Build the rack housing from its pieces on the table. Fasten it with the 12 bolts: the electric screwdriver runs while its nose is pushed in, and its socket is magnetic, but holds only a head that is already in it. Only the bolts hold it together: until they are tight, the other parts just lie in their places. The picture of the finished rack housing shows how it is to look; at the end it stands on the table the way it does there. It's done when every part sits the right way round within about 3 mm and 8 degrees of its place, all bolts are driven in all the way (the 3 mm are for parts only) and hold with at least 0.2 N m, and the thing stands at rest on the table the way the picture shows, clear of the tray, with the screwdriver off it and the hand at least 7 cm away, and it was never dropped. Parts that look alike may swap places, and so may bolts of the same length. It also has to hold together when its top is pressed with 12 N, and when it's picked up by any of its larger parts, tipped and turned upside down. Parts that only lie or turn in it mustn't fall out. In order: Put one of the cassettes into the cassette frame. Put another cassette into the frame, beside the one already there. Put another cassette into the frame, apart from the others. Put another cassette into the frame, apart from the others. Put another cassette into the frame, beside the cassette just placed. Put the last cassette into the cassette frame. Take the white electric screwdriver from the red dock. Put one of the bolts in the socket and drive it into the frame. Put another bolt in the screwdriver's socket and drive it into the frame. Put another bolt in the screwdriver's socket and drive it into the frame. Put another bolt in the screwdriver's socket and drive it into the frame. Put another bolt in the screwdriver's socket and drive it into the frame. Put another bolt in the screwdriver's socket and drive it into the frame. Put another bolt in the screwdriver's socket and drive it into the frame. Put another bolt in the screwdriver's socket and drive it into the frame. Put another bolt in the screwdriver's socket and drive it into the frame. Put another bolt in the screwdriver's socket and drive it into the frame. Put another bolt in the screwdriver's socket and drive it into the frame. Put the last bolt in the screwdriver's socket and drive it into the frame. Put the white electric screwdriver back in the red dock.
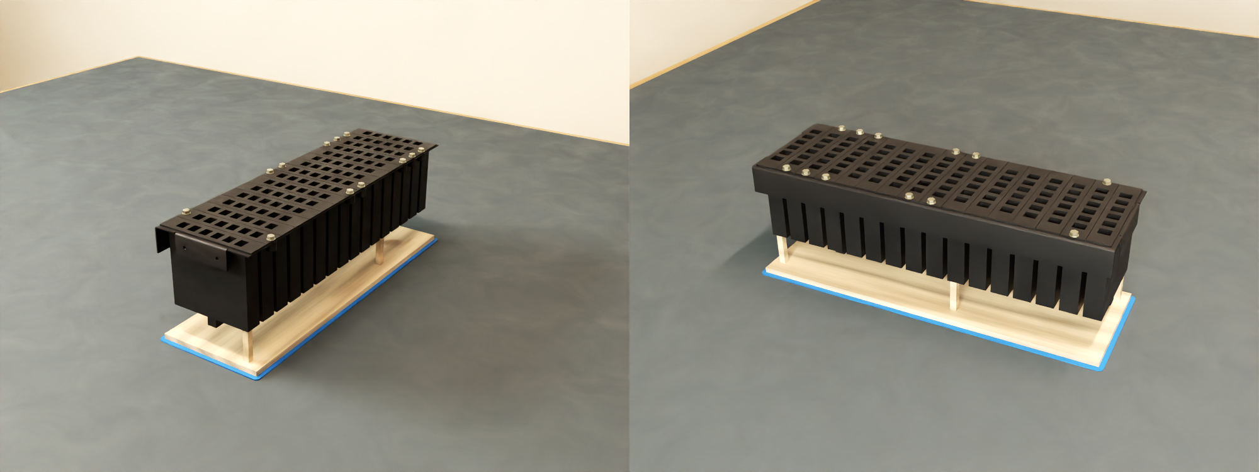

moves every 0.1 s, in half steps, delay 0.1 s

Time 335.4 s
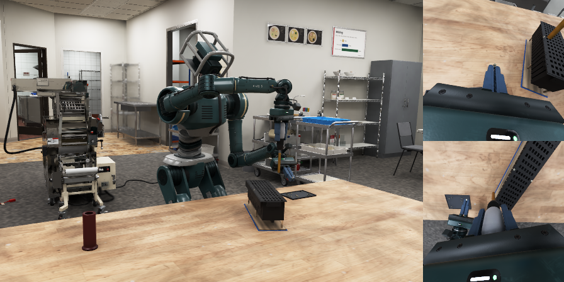C508 R574551639499600499430498429035e499497639 L592598662524543413404500473002e537597768

R559488562 L479480473473504492500
R544498546 L490492485486502496500e496498499
R528514530 L499498494496500499500
R513518512
R504516502
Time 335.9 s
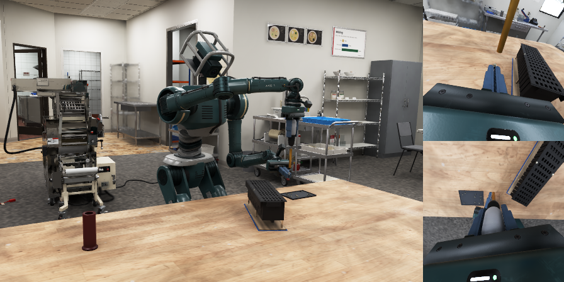C508 R588550654499600499430498429035e513499654 L587593655524521405403500475002e535597770

R500510500
R500506500
R500502500
hold
R500500500
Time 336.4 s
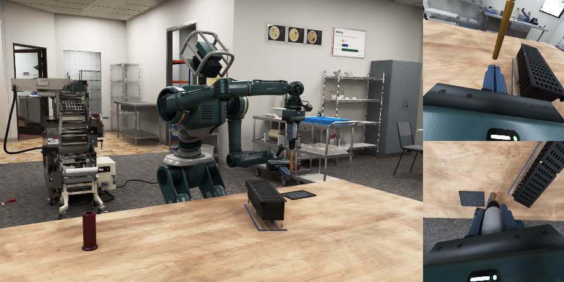C508 R589553654499600499430498429035e514500654 L587593655524521405403500475002e535597769

hold
hold
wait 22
R498498502
hold
R496500503
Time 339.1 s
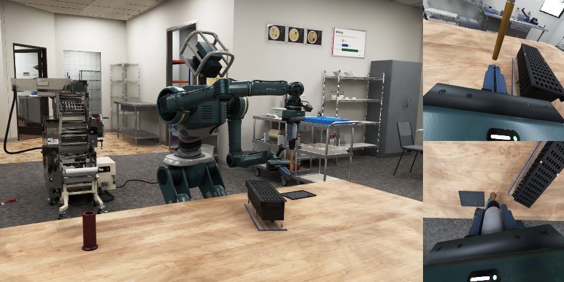C508 R588553654499600499430498429035e513500654 L587593655524521405403500475002e535597769

R495504505
R495504507
R495504505
R498504504
hold
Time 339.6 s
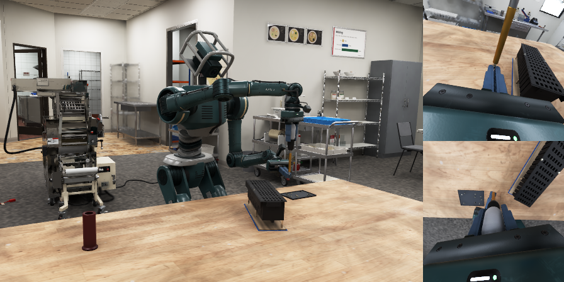C508 R587554656499600499430499429035e512500652 L587593655524521405403500475002e535597769

R500504500
R500506502
R498508502
R498510502
R498510500 L500494498496500499500
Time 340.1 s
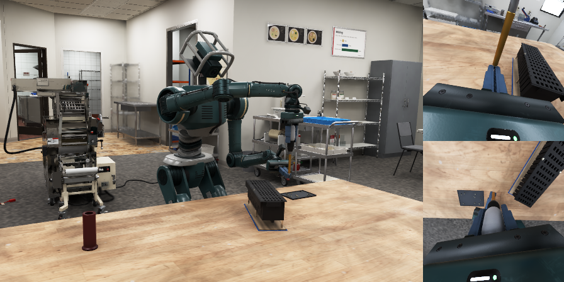C508 R587556656499600498430498429035e512501652 L587593655524522405403500475002e535597769

R500510500 L500492498492500497500
R500512502 L500492498486500496500
L500492498482500496500
R498510502 L500492498478500495500
R498508502 L501492496477500493500
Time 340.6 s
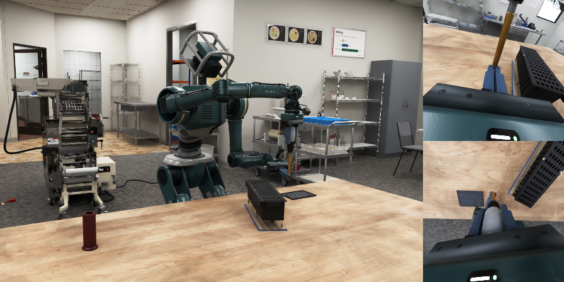C508 R587557656499600498430498429035e512501651 L587594655524515404403500476003e537597772

L500494498480500495500
L500494498484500496500
L502494498490500497500
R500506502502500500500 L502494500
R500504500
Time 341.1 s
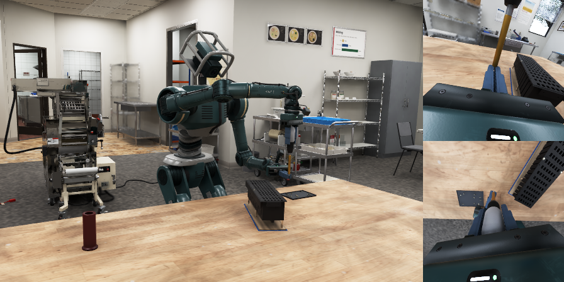C508 R587557656499600498430498429035e512501651 L587593654524499403403500476003e548596778

R500502500
R500500502
L500498500498500500500
R500502500
hold
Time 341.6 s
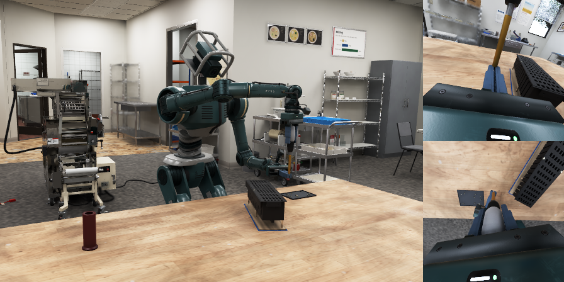C508 R587556656499600499430498429035e512501651 L588593654524499403403500476002e549596778

hold
hold
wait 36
R500500500
R500498500
R500496500
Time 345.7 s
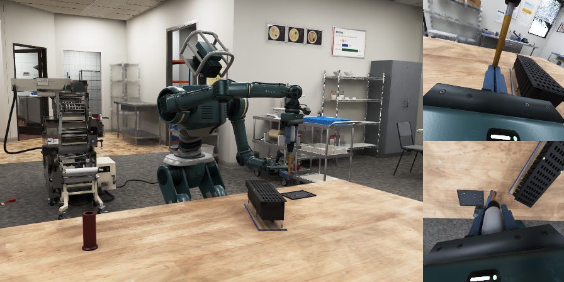C508 R587556656499600499430498429035e512501652 L587593654524499403403500476002e549596778

L500498500500500500514
L500500500500500500507
hold
R500498500 L498502502500500500497
L498502502500500500497
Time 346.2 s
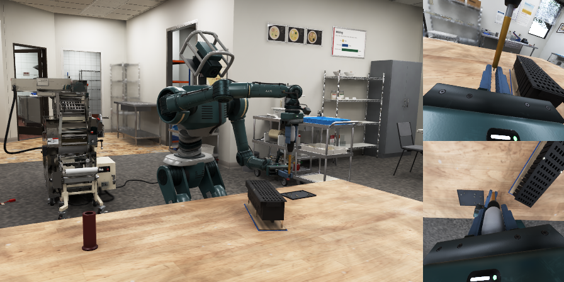C508 R587556656499600499430499429035e512501652 L588592654524498403403500476011e549596778

R500490500 L500502500500500500497
R500484500 L500502500
R495478491 L499504504500500500497
R487476476 L499504506502500500500
R474484452e475484475 L498510512510504501507
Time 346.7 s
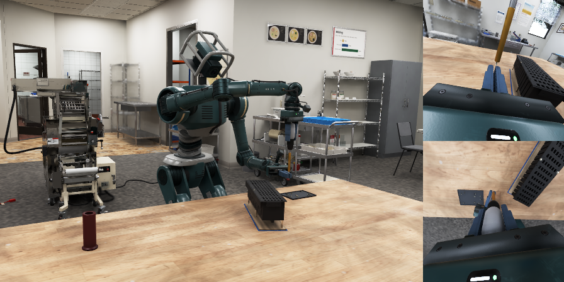C508 R586553654499600499430499429035e512500651 L587593655525498403403500475003e549596779

R462496433 L501516520520508505500
R454504419 L504524529535512507500e487502506
R453506411 L510530534549518508500
R451506409 L515534540558520507500
R451506411 L515532542562522506500
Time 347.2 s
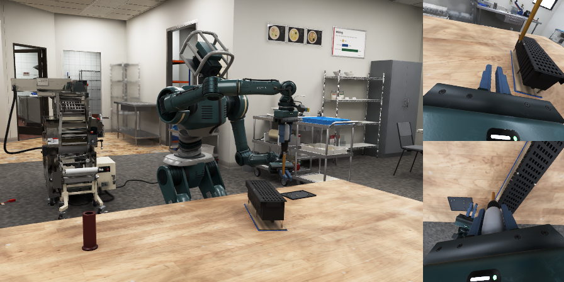C508 R576553634499600499430499429035e502499641 L589599662513530405401500487011e548596780

R454510417e465506471 L514532544564522504500
R461514426 L514530546562522502500
R474518452 L516530548563524498500
R485524476502500502500 L515530552565524494500
R493520491 L519528555568524493500
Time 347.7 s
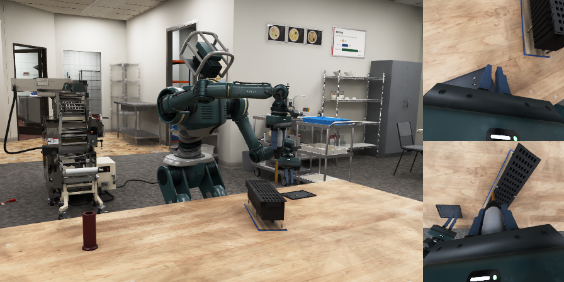C508 R566557615499600499430499429035e493502633 L593607675495578437400501509011e567590776

R498514498500500500500 L521526555568524491500
R500506500 L521522553564522488500
R500502500 L520522549556520487500
R500502500 L513524538542516489500
L509526523527512491500
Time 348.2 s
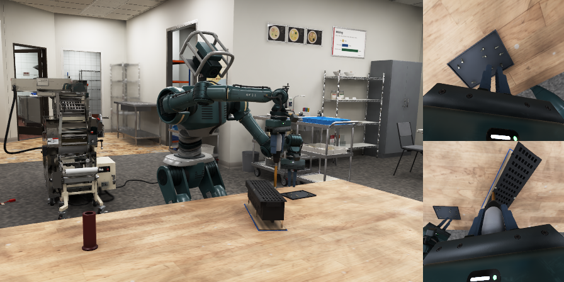C508 R565561615499600500430499429035e493504632 L598614689497600491404499529011e581579765

R500500502 L505522511515506496500
R500500502 L499516504
L500508500
hold
L500500500
